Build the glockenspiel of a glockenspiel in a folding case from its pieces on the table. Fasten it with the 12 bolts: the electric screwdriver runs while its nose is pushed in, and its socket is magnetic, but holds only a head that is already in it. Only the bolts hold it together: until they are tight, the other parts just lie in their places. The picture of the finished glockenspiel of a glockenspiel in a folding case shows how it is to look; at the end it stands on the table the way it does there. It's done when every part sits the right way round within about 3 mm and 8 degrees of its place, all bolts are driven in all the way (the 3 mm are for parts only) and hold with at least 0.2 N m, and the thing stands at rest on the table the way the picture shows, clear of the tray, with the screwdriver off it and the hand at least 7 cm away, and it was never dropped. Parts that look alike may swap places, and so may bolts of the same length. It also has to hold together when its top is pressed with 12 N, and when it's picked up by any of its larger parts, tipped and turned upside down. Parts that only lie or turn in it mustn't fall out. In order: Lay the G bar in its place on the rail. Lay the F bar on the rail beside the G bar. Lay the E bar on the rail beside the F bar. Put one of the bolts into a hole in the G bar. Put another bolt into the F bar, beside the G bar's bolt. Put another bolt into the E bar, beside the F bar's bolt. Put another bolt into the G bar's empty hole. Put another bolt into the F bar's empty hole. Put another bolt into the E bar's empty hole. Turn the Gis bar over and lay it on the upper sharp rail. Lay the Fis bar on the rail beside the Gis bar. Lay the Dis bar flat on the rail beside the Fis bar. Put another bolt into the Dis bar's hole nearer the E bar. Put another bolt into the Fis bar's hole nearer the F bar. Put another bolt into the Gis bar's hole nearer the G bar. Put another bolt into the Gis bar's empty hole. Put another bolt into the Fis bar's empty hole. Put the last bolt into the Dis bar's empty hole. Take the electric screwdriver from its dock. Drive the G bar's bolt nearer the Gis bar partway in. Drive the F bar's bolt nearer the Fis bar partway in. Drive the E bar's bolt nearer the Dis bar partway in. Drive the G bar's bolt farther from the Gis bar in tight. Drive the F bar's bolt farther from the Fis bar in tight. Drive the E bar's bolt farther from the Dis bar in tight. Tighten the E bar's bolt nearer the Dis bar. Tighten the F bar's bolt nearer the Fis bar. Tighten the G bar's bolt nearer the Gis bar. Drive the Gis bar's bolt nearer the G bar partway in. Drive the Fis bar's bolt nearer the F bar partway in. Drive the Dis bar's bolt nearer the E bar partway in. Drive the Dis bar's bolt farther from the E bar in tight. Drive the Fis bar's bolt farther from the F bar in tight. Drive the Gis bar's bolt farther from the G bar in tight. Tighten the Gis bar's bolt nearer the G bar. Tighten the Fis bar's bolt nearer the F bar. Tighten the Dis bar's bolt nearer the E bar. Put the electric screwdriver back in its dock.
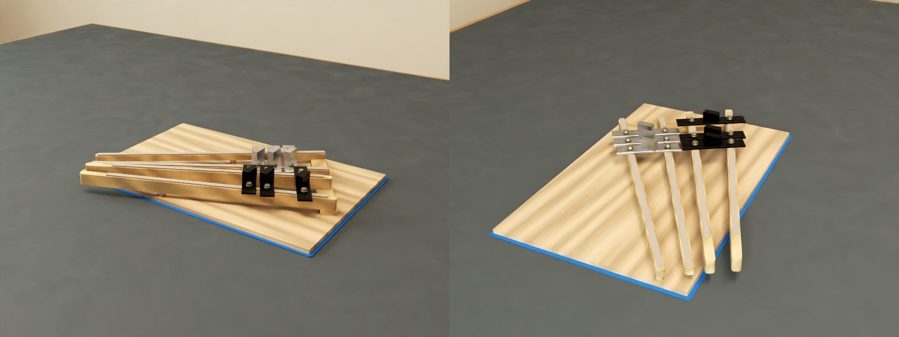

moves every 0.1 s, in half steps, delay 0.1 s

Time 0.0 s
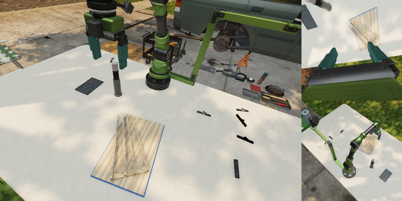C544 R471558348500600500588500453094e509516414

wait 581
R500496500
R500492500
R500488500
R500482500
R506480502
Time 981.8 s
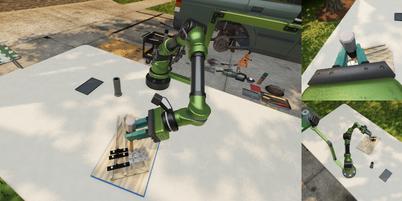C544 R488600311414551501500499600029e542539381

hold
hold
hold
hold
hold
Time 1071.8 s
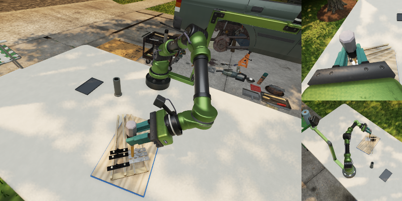C544 R489597305414551500500500600029e543543379

hold
R500502500
hold
hold
hold
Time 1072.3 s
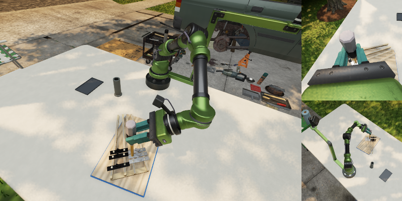C544 R489598306414551500500500600029e543543379

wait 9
R502500501
R502502501
R501504498
R500506500
R500508500
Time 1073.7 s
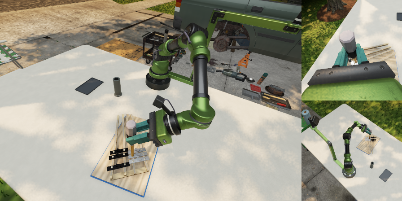C544 R489599306414551500500500600029e544543379

R500508500
R502510501
R502512501
hold
R500508500
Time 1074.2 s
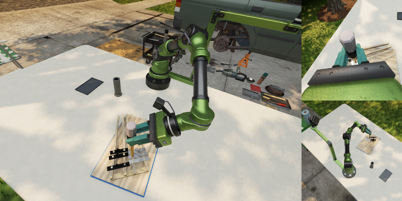C544 R489600306414551500500500600029e544543379

hold
hold
hold
hold
hold
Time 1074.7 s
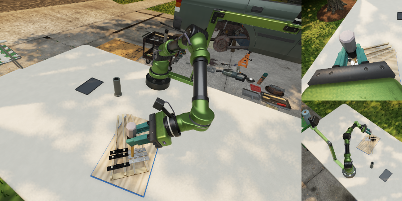C544 R489601306414551500500500600029e544544379

hold
hold
hold
hold
hold
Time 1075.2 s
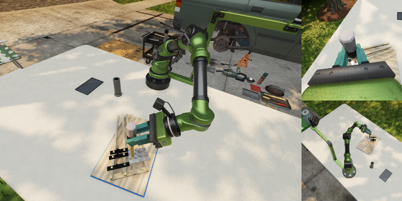C544 R489601306414551500500500600029e544544379

hold
hold
R500510500
R500512500
hold
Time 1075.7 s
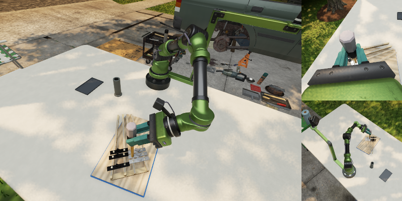C544 R489601306414551500500500600029e544544379

R499510502
R499512502
hold
hold
R499512502
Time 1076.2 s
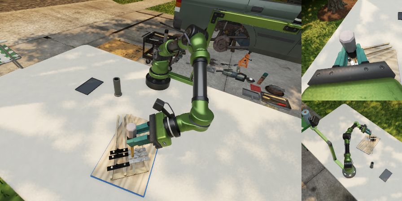C544 R489601306414551499499500600029e544544379

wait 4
R499514502
hold
R499512502
hold
hold
